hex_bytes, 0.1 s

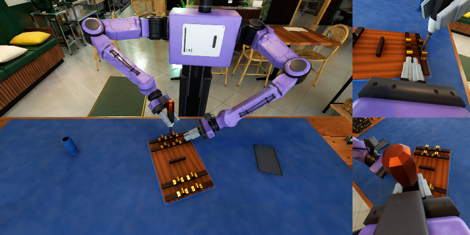R -5 507 527, 59 54 -60, -71 0 -70, 35. L 65 595 514, -87 47 -15, -17 0 99, 4. Base. Camera 634, 1 68 74, 100 -2 0

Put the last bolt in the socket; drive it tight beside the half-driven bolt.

7F97F97FD800800800B8F800800800800800800EC4800800800
